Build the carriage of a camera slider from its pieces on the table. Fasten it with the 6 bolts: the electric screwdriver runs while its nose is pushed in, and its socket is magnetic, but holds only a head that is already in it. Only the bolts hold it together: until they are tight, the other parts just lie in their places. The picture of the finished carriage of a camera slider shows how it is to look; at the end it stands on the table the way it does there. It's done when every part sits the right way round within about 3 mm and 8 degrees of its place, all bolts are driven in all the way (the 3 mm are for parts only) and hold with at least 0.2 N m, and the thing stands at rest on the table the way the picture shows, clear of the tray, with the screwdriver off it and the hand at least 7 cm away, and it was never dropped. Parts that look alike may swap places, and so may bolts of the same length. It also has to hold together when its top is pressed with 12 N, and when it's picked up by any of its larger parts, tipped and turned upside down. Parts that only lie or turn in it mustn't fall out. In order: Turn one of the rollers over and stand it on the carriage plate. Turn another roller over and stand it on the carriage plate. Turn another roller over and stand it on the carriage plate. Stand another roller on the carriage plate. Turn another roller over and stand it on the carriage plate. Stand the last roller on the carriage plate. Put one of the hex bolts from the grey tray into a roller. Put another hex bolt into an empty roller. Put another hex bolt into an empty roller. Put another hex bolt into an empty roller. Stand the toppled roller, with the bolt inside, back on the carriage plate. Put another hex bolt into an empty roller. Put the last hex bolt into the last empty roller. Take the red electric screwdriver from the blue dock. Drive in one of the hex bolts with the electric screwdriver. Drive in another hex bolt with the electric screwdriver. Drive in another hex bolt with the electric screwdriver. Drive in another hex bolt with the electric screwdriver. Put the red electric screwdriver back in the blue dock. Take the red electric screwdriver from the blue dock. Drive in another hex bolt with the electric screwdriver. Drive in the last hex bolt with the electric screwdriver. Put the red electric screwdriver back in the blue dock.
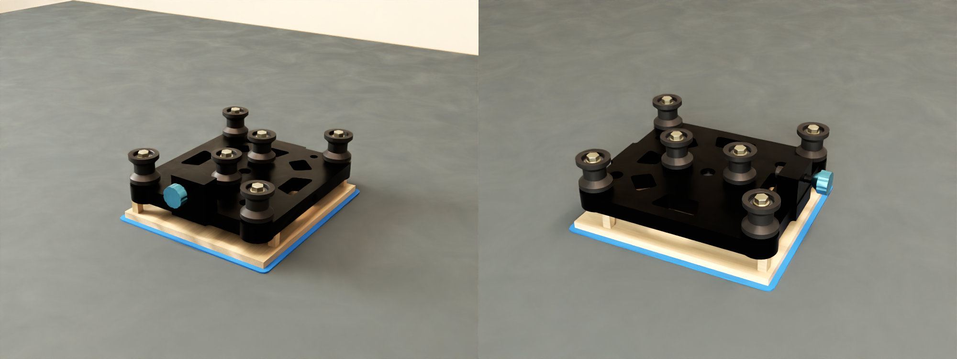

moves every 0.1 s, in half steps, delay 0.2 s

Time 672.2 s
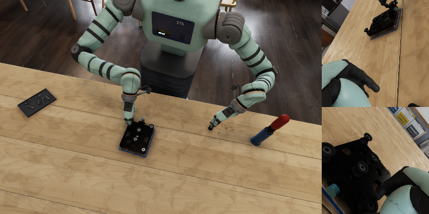C557 R482686350500600501483501402010t513522604i513553605m505538552e424648416 L577674344499600502586500551021t513484604i513437606m505463562e643656406

Rt500502500i500499500m500499507
Rt500507500i500495500m500500506
R498492501t500503500i500497500m500500502
R498484501t500498500i500502500m500500502
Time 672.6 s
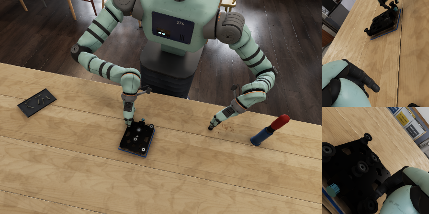C557 R482686350500600501483501402015t513520605i513558605m505536560e424648416 L577674344499600502586500551021t513484604i513437606m505463562e643656406

R499474503m500500501
R499464503
R499456503
R499458503
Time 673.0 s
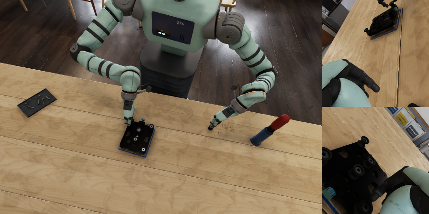C557 R481683350500600501483501402014t513520605i513558605m505536562e424647415 L577674344499600502586500551021t513484604i513437606m505463562e643656406

R499464503
R499474503
R501484502
hold
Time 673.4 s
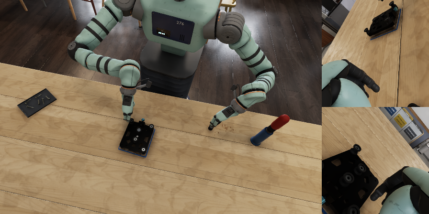C557 R481674350500600501483501402016t513519605i513559605m505536562e423643413 L577674344499600502586500551021t513484604i513437606m505463562e643656406

hold
R499496503
hold
hold
hold
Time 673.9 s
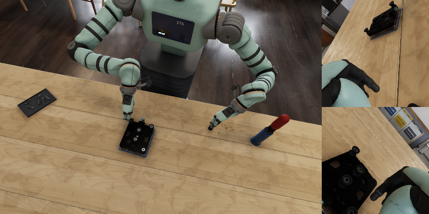C557 R482673350500600501483501402016t513519605i513559605m505536562e423642412 L577674344499600502586500551021t513484604i513437606m505463562e643656406

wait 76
L499500503
L500504504e493510503
L501514508
L502526514
L503538516
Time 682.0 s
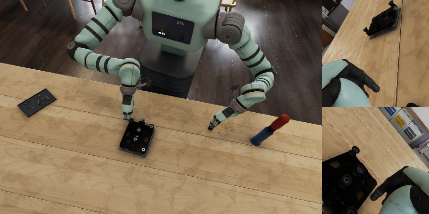C557 R482673350500600501483501402016t513519605i513559605m505536562e423642412 L577674344499600502586500551021t513484604i513437606m505463562e643657407

L503544516e482530534
L501542513
L499538509
L500530504
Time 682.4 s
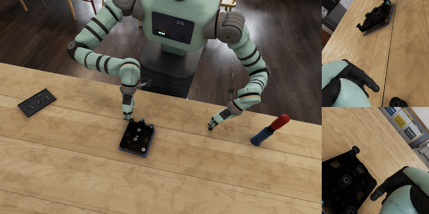C557 R482673350500600501483501402016t513519605i513559605m505536562e423642412 L578684347498600502586500551021t513484604i513437606m505463562e640662413

L499522503
L499514503
L499508503
hold
